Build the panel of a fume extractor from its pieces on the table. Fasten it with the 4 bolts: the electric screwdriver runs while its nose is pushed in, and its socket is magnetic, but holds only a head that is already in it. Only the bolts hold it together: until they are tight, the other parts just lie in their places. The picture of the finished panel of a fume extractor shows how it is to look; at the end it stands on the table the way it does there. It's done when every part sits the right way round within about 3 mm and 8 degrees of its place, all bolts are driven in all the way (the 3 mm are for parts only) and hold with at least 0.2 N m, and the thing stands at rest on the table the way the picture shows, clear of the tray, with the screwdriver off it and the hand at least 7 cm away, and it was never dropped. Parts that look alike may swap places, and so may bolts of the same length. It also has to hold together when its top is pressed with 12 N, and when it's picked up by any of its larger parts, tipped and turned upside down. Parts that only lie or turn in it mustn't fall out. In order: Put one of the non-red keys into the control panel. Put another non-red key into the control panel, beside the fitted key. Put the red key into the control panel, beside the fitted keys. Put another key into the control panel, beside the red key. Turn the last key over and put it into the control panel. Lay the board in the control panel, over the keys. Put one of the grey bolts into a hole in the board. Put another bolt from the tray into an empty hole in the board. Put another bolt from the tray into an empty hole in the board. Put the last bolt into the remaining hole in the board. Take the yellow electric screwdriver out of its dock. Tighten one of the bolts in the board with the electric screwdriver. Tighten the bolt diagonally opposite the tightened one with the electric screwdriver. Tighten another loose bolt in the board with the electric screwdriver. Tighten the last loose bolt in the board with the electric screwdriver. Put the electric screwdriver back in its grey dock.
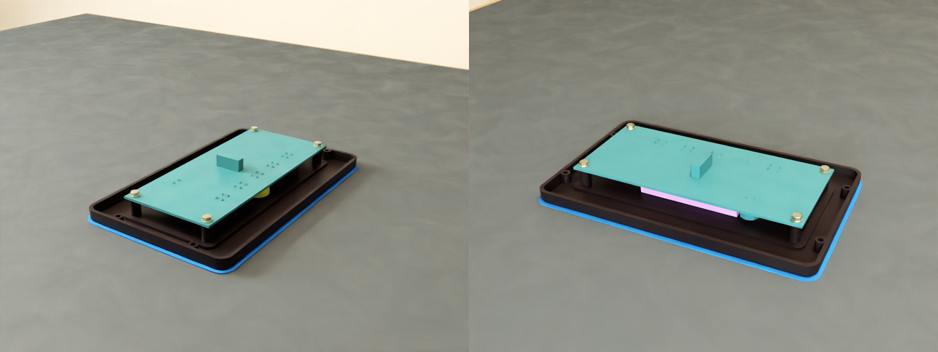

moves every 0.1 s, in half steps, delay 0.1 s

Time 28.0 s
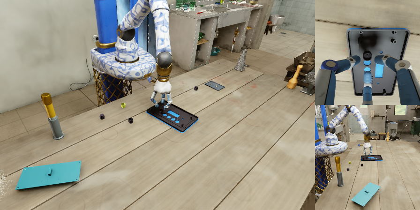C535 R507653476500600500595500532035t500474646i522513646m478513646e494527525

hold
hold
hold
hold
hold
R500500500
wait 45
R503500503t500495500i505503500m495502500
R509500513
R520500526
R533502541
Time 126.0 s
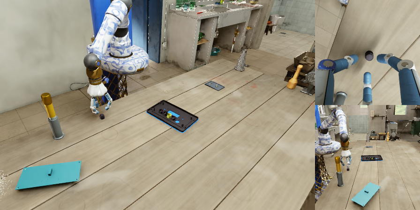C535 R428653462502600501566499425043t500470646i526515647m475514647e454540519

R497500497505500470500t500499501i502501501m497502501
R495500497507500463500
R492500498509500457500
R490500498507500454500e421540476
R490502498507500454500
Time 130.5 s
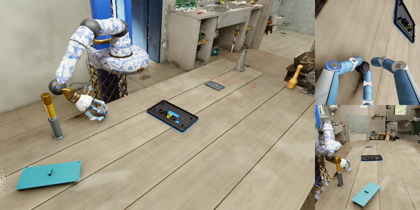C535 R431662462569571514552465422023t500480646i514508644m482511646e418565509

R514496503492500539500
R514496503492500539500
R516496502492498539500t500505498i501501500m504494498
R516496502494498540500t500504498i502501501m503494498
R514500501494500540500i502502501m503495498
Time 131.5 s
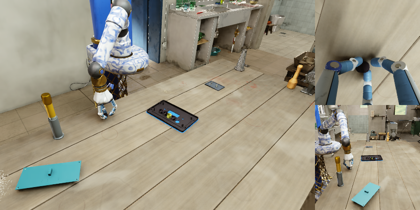C535 R436663463506600501566497425022t500480646i514508644m481511647e456545517

R506504501501500504500m504494498
R503506503t500504499i501500500m503495498
R501506502503500488500t500502499m502497499
R496502501506500468500t500499500i500501500m500499500
R490498498509500455500i501501500m499500500e409512475
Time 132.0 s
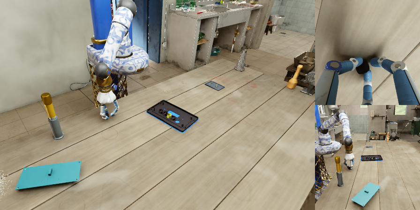C535 R438664463503600501566499425022t500480646i514508644m482511646e459545517

R490496498511500449500t500497500m498502500
R493498496509500449500t500497500i502501500m497502500
R490498498509500449500i504502501
R490498498509500449500t500498500i505502501
R490500498509500447500i505502502
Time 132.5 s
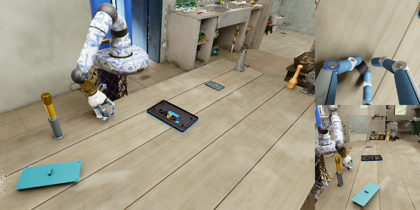C535 R437663463543590509561478424028t500477646i515509644m479512646e435552511

R492500498509500449500
R492500498508500451500i502501501
R494500499507500463500
R496500499503502480500
Rt500502500m501499500
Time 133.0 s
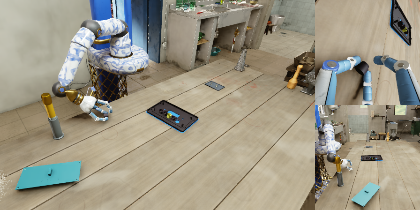C535 R436663463575564516549462421032t500476646i520512646m479512646e416570509

Rt500503499i496498498m504498498
Rt500505498i493496497m507496497
hold
hold
Ri498499500
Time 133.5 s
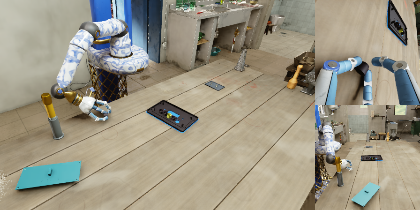C535 R436662463577561515547461421024t500478645i515509644m482511645e415571509

Rt500503499m503496499
hold
R502496500498500510500
R506494501496500526500t500504499m503495499
R511494505493500535500i499500500
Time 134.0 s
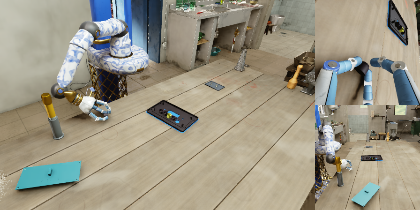C535 R436662462576563515548461421022t500478645i513508644m483511645e416569509

R512494503492500539500e568432507
R512494503493498537500t500504499i499499500m504495498
R514496501492498539500m504494498
R514498503492500539500i499499500
R514498503492500539500t500505499
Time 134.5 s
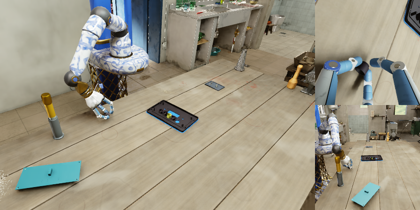C535 R438662463554584511558472423022t500479646i512507644m483511646e432553511

R514500503494500540500
R514502503494500540500
R514504501492500539500
R514504501492500539500t500504498
R512504501494500532500i501501500
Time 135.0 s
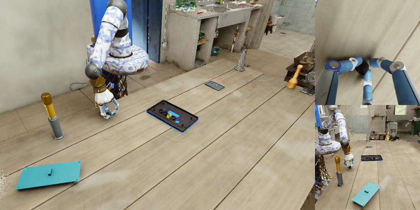C535 R441663464517598503565491425021t500479646i511506644m482511646e452544516

R509504498497500522500t500503499m503495498
R506504500499500512500
R506504501t500504498m504494497
R506504501t500506498i498499500m505494497
R506504501
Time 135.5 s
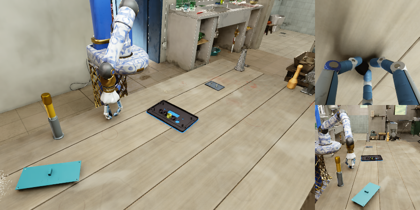C535 R442664464500600500566500425022t500479646i512507644m482510646e463545519

Rt500503499i499500500m502497499
Rt500499500i501501500m499500500
Rt500498500i503501500m499500500
Rt500498500i503502500m498501500
Rt500498500i503502500m498501500
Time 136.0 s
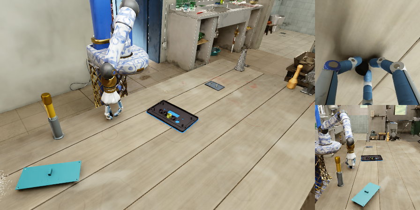C535 R443664464500600501566500425023t500477646i512507644m481511646e463545519

R500500498t500497500i504502500m497502500
Rt500495500i508505501m495503500
R500500500i509505502
hold
hold
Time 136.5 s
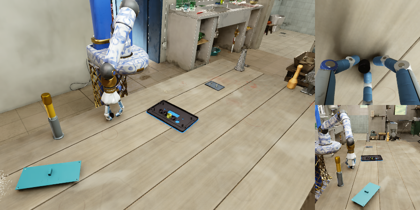C535 R443665464500600501566500425036t500472646i520512645m477514646e463545519

R498494500t500498500i504502501m498501500
R496486501
R494482500t500499500
R494482500
R494486500
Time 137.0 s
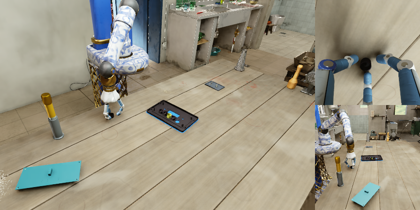C535 R442662464500600501566500425044t500470646i526515646m474515646e463544519

hold
hold
hold
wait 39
R500502498
R500504498
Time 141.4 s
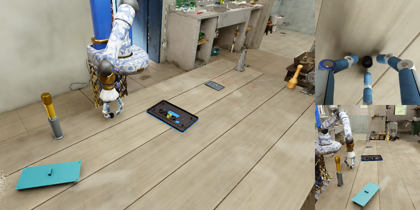C535 R442661464500600501566500425044t500470646i526515646m474515646e463543520

R500506500
R498508500e505508495
R499508498
R500506498
R500504502
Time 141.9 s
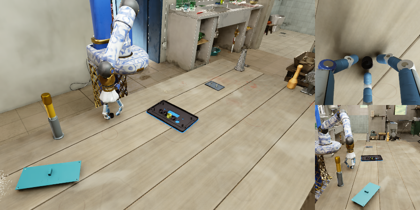C535 R441663463500600501566500425044t500470646i526515646m474515646e463544519

hold
R500500500
hold
Rt500506500i495497500m504497500
Rt500511500i490494500m509494500
Rt500512500i490494500m509494500
Rt500511500i490494500m510494500
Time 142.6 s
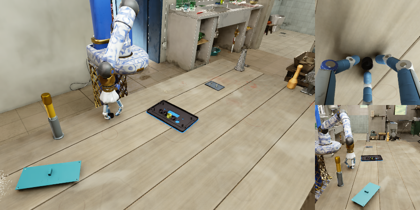C535 R441663464500600501566500425035t500475647i522513647m477513646e463545519

Rt500503499i497498499m503498499
Rt500504497i493496496m506497497
Rt500508495i489494493m510495494
hold
Rt500507497i491495495
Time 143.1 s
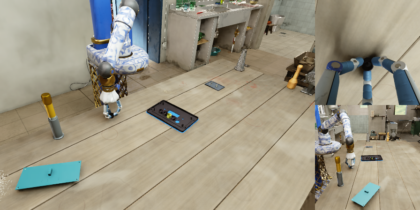C535 R441663464500600501566500425020t500482646i515509646m484509646e463545519

Rm509495496
hold
Ri491494496
hold
hold
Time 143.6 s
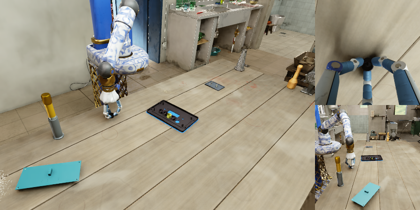C535 R441663464500600501566500425020t500483646i516509646m484509646e463545519

hold
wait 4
R500494500
R501486502
R501474502
R503464503
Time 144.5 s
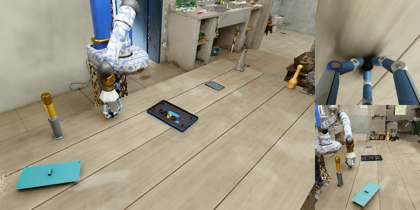C535 R442662464500600500566500425020t500483646i516509646m484509646e463544519

R511460507500502500500
R522460510500506500500
R541466516502508499500
R560476525502512499500
R576486535502516499500
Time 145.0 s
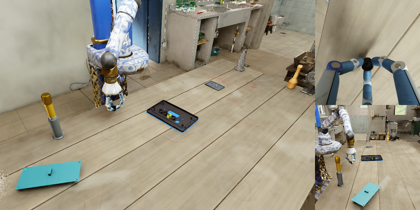C535 R445653465500600500564500423020t500483646i516509646m484509646e466537525

R584494537502518499500e549490537
R590498537504518499500
R594500536504518499500
R590498535502518499500
R586498534503518497500i491494495
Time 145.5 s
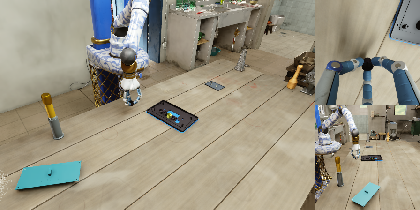C535 R469650476502600503550502413020t500483646i516509646m484509646e479534535

R584498535503518497500
R583500539502520499500e542502537
R586502544502518499500
R592504543505518497500
R591504541505518497500
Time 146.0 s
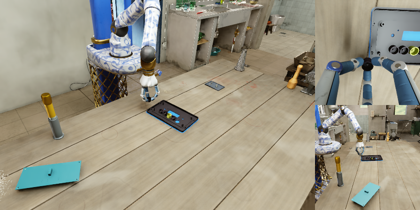C535 R493650486503600504534503406020t500482646i516509646m484509646e489534545

R591502541502518499500
R591502541502518499500e539516541
R587502540504518499500
R587502540504518499500
R588502543502520499500
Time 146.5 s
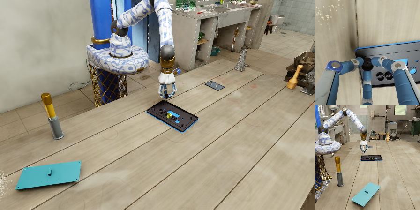C535 R517651497505600507518506402020t500482646i516509646m484509646e499537555

R590502543502520499500
R589504541502518499500
R591502539505518497500
R591500541505518497500m508494496
R591498539502518499500e530532528
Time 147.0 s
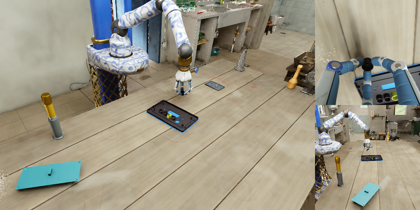C535 R541652508507599509500509400020t500483646i516509646m484509646e507543563

R592502535502518499500
R584502533502516499500m509495496
R571498528502514499500
R554496522502512499500
R538498514502508499500
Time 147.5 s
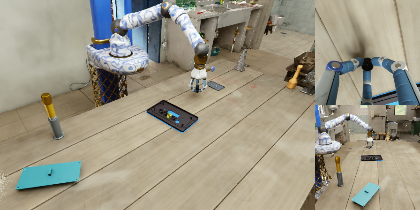C535 R564651518508599510484511402020t500482646i515508646m484508646e514552568

R519500507i492494496
R506500501500502498500
hold
hold
hold
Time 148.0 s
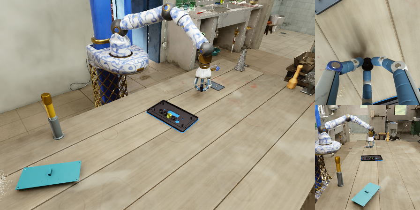C535 R569651520509599511480513403020t500482646i516508646m484508646e515555568

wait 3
B500499500
B502492500
B505482500
B509471500
B512460500
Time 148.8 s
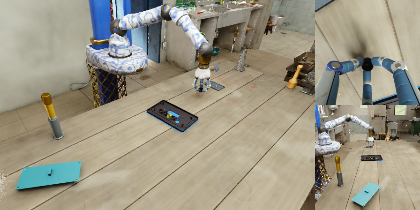C535 R568651518509599511480512403020t500482646i516508646m484508646e513555565

B514452501
B516444501
Ri491495496 B518439500
B519436500
B519437501
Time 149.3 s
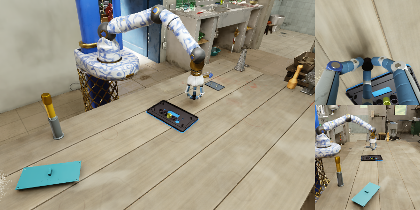C535 R554651496509599511480512403020t500482646i516508646m484508646e498555542

B518439501
B516443500
B514450500
Rm509496495 B512458501
B510467501
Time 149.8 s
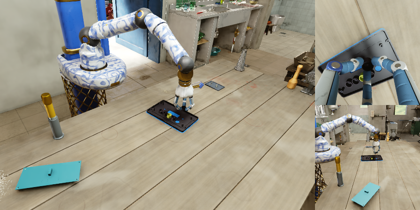C535 R535651466509599511480513403020t500482646i516509646m484508646e480555514

B506479500
B503491500
Ri491494495m508495496
hold
hold
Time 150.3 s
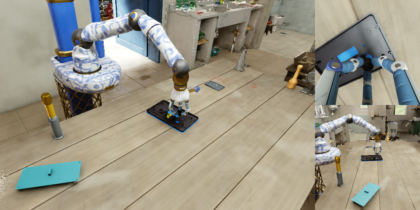C535 R530651457509599511481513403020t500482646i516508646m484509645e475555506

hold
hold
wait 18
Ri491495495
hold
hold
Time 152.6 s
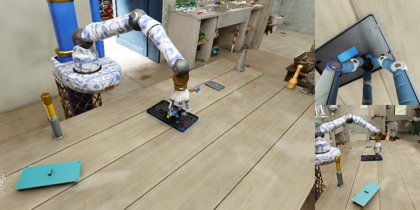C535 R530651457509599511481513403020t500482646i516508646m484509645e475555506

Rm508495497
hold
hold
Rm509495496
hold
